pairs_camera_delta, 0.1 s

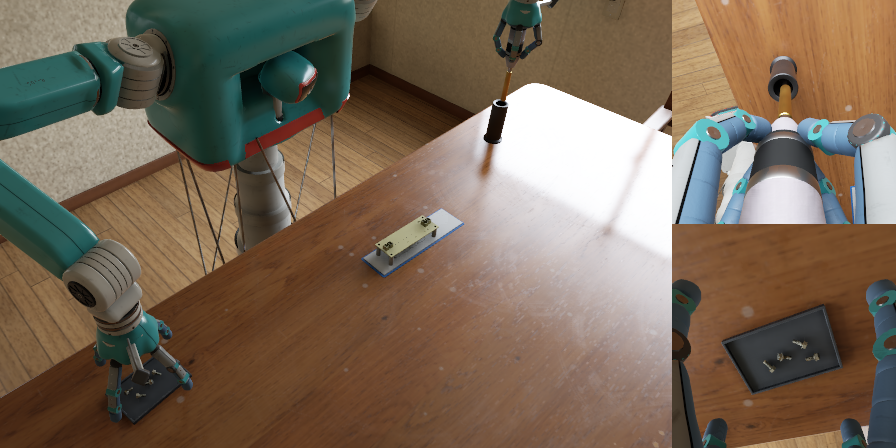R -290 221 837, 0 74 67, -96 -19 21, 126, tips 0 -73 123, 73 0 123, 0 72 123, -72 0 123. L 412 -396 1298, -1 74 68, 96 20 -20, 27, tips 0 21 121, 20 0 122, 0 -20 123, -20 0 123. Base. Camera 816, 1 -74 -67

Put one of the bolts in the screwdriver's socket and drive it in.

R: position x=+0 y=+0 z=+0 thumb thumb_x=+0 thumb_y=+0 thumb_z=+0 index index_x=+1 index_y=+0 index_z=+0 middle middle_x=+0 middle_y=+0 middle_z=+0 ring ring_x=+0 ring_y=+0 ring_z=+0 | L: position x=+0 y=-7 z=-5 rotation rx=+0.0 ry=-0.1 rz=+0.0 grip=-14 thumb thumb_x=+0 thumb_y=-24 thumb_z=-16 index index_x=-41 index_y=+0 index_z=-35 middle middle_x=+0 middle_y=+41 middle_z=-35 ring ring_x=+42 ring_y=+0 ring_z=-36 | base forward=+0 left=+0 turn_left=+0.0
